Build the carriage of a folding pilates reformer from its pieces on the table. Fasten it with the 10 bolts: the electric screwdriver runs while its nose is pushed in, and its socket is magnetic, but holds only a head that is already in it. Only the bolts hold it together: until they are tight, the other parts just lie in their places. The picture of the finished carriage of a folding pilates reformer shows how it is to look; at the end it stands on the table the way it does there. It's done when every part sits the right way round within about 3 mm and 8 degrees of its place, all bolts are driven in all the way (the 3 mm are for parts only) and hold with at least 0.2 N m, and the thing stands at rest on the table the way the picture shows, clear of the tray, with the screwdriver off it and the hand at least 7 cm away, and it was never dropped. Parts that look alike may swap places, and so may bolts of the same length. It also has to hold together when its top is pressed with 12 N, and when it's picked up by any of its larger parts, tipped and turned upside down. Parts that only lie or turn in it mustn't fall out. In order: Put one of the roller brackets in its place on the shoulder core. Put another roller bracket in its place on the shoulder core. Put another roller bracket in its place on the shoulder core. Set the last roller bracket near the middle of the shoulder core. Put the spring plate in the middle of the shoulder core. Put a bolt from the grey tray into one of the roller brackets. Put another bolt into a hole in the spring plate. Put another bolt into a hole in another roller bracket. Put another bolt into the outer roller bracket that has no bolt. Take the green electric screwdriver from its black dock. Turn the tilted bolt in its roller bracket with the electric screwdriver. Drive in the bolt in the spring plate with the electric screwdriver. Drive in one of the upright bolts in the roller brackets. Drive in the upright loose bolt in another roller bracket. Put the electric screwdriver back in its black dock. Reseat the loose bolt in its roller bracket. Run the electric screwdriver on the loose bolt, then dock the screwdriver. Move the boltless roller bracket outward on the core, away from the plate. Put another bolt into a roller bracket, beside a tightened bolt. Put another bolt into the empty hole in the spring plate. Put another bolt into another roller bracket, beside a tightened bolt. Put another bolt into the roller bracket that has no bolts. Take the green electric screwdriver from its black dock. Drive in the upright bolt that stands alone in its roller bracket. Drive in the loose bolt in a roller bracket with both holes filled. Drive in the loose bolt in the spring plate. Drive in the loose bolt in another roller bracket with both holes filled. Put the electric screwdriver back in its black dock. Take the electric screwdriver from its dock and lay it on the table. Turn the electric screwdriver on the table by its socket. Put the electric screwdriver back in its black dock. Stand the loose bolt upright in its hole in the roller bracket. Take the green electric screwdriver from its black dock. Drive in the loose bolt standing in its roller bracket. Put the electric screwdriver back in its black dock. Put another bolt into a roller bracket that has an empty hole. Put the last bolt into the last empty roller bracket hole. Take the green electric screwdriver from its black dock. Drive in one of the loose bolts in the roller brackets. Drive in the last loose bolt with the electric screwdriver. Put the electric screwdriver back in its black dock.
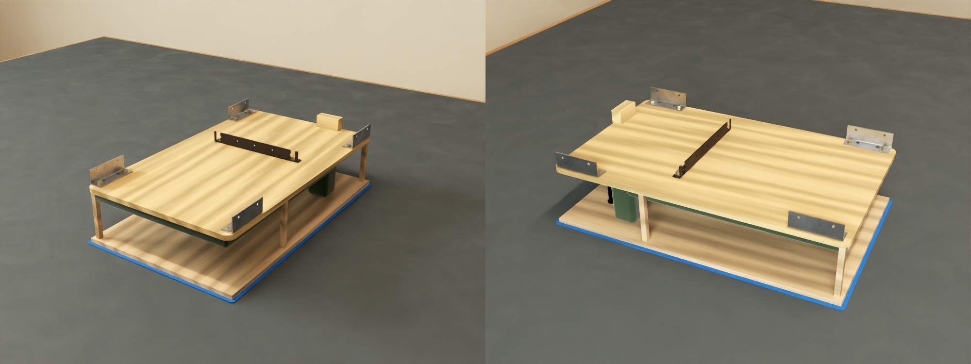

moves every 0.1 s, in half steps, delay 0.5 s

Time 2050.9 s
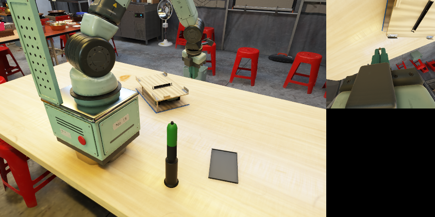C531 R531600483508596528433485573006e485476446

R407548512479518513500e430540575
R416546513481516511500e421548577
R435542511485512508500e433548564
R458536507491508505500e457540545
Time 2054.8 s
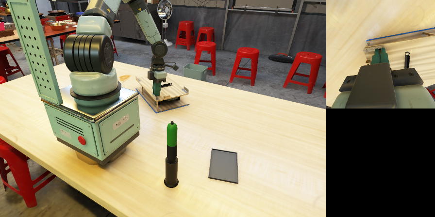C531 R491626489492600496457500590006e458496481

hold
hold
hold
hold
hold
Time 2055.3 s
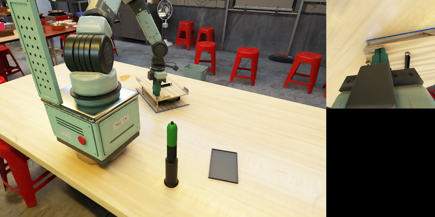C531 R491626489492600496457500590006e458496481

hold
hold
hold
hold
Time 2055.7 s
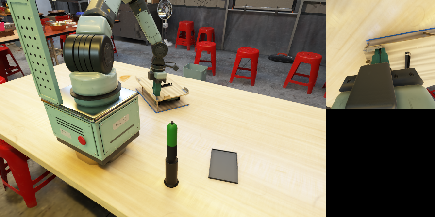C531 R491626489492600496457500590006e458496481

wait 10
R502504499
R502504496
hold
R502502499
R500504497
hold
R499504496
hold
hold
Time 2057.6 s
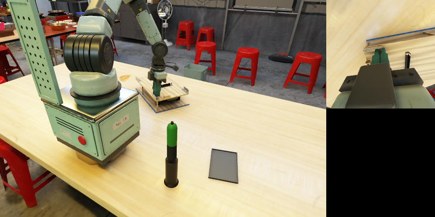C531 R491626489492600497457500590006e459496481

R500504497
hold
hold
hold
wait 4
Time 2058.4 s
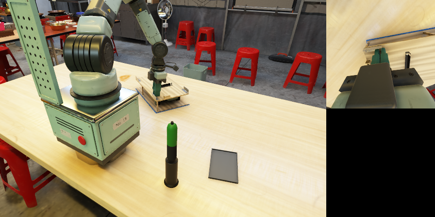C531 R491626489492600497457500590006e459496481

hold
hold
hold
Re491506505
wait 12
R502502499
R500502500499500498514
R501502502499500498506
hold
hold
hold
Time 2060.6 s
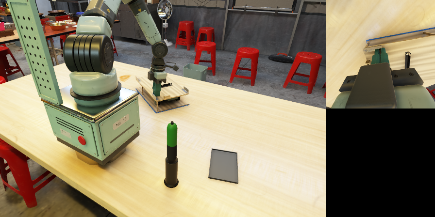C531 R491626489492600496458500591006e458496482

hold
R500500497500500500504
R502498499
R503494500500500500522
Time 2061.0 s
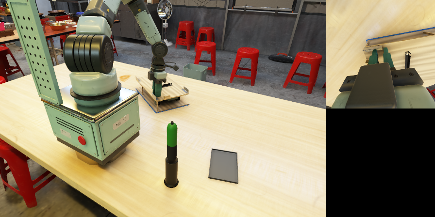C531 R491626489492600496458500591012e457496482

R503484500
R502478499
R500478500
R500482500
hold
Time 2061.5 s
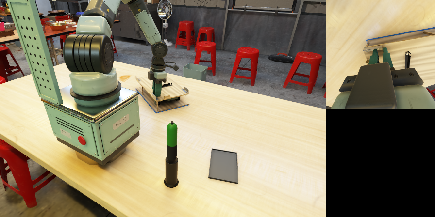C531 R492626489492600496457500590030e457496482

hold
hold
hold
hold
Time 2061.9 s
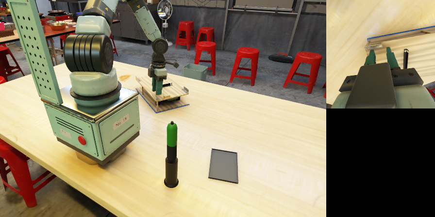C531 R492621489492600496457500590034e455493480

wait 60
R501498502
R501492502
R502484499
R505472493501498502500
R511458485503492503532
R519444476502486506500
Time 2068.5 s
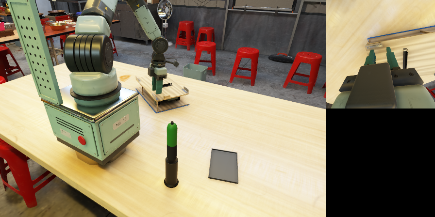C531 R492621489492600496457500590034e455493480

R525432462502482506500
R530426450504478507500
R531426441507472508500
R530432440508468509500
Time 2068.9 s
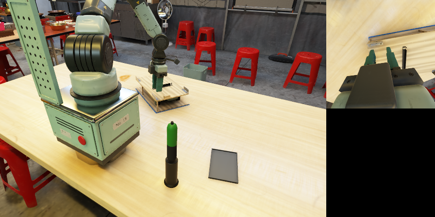C531 R493615487491600497455499589038e455489477

R527436439509468508500
R527440434511466506500
R525446431511466506500
R529448427512466505500
